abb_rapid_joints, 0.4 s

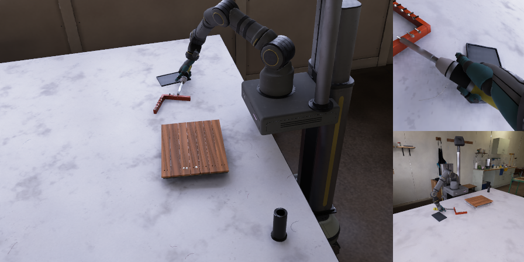R joints 48 59 -19 78 53 52 -65, 358 -363 764, -19 42 -89, 88 -33 -34, 0, tips 57 80 65, 17 26 65, 4 23 53. Torso joints 530. Base. Camera 575 1418 1802, -10 -80 -59, -98 18 -6
MoveAbsJ [47.9,59.5,-18.5,78.1,53.1,51.7,-64.5], vmax, fine, tool0;
g_MoveTo 0.0;
Set_thumb [56.9,79.8,65.3];
Set_index [17.3,26.0,65.4];
Set_middle [4.0,23.2,53.0];
Set_torso [530.1];
Set_base [0.0,0.0,0.0];

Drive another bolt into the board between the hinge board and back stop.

MoveAbsJ [41.6,67.7,-27.4,62.6,41.1,67.5,-40.6], vmax, fine, tool0;
Set_thumb [54.5,80.3,66.6];
Set_index [17.5,25.4,58.1];
Set_middle [4.4,26.6,48.9];
